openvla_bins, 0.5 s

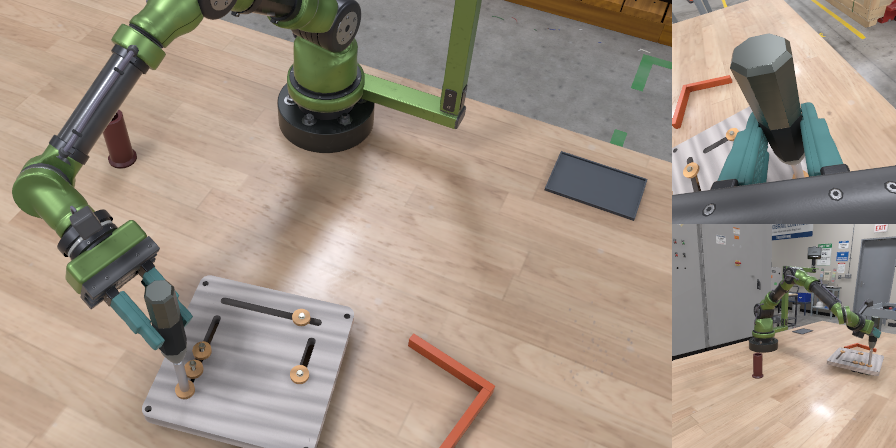R -194 118 896, 67 74 -6, -66 56 -49, 31. Camera 957, 1 -64 -77

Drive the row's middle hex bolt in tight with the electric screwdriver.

128 128 128 128 128 128 1
